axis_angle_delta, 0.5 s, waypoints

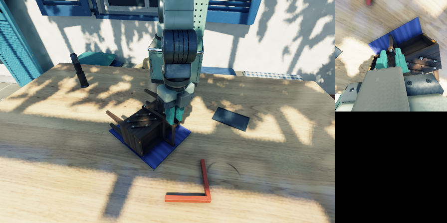R 449 36 152, 0 0 -100, 64 -77 1, 22. Camera 816 61 502, -74 -9 -66, -14 99 1

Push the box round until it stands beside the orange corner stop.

position: 0.1 0.0 -0.8; rotation: 0.00 0.00 -1.00 1.4; gripper: 1.4
